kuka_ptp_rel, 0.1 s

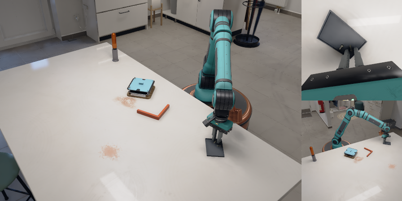R joints -67 23 89 0 68 -144, 380 739 779, 0 0 -100, 51 -86 0, 15. Base. Camera 948 1628 1691, -22 -79 -57, -96 27 0

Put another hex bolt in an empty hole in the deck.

PTP_REL {A1 0.00, A2 -0.11, A3 -0.13, A4 0.00, A5 0.22, A6 0.00}
